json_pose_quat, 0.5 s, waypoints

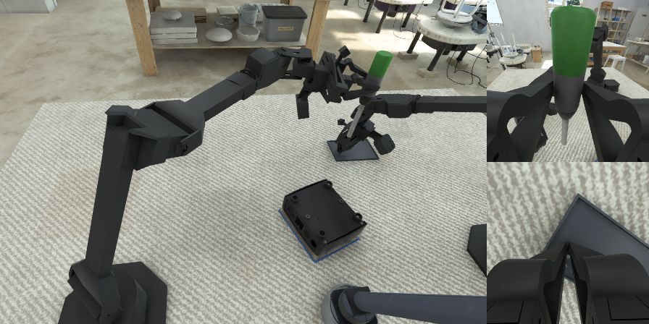R 467 -174 16, 15 10 -98, 57 -82 1, 2. L 353 -93 329, -19 -97 -17, -98 19 0, 32. Camera -121 261 625, 67 -13 -73, -14 -99 5
{"right": {"position": [0.467, -0.174, 0.016], "rotation": [0.024, -0.950, -0.300, -0.084], "gripper": 0.002}, "left": {"position": [0.353, -0.093, 0.329], "rotation": [0.497, 0.488, -0.590, 0.409], "gripper": 0.032}}

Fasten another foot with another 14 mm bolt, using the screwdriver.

{"right": {"position": [0.466, -0.174, 0.016], "rotation": [0.024, -0.950, -0.299, -0.082], "gripper": 0.000}, "left": {"position": [0.358, -0.095, 0.331], "rotation": [0.492, 0.494, -0.585, 0.415], "gripper": 0.027}}
